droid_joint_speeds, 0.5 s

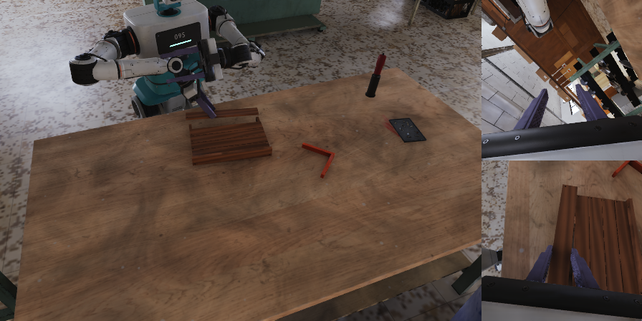R joints 105 39 -103 126 -99 54 -151, 406 -12 837, 26 44 -86, 89 -46 3, 41. L joints 79 0 -47 61 125 -52 3, 523 -218 1158, -9 -99 7, 53 -11 -84, 62. Torso joints 223. Base. Camera 1423 -565 1693, -59 40 -70, 56 83 0

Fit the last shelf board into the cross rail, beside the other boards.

[-0.14, -0.09, -0.07, -0.06, -0.21, -0.06, 0.09, 0.75, 0.00, 0.00, 0.00, 0.00, 0.00, 0.00, 0.00, 0.51, 0.000, 0.000, 0.000, 0.000]
